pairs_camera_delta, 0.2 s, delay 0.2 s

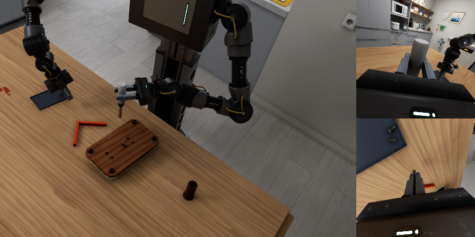R -497 -99 1591, 29 69 67, 81 -54 21, 3. L -227 -95 1326, -95 12 -28, -27 -75 61, 30. Base. Camera 1250, 17 -66 -73

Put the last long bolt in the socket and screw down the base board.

R: position x=+40 y=+29 z=-31 rotation rx=+8.7 ry=+31.0 rz=+10.3 grip=-2 | L: position x=+0 y=+0 z=+0 grip=-30 | base forward=+0 left=+0 turn_left=+0.0
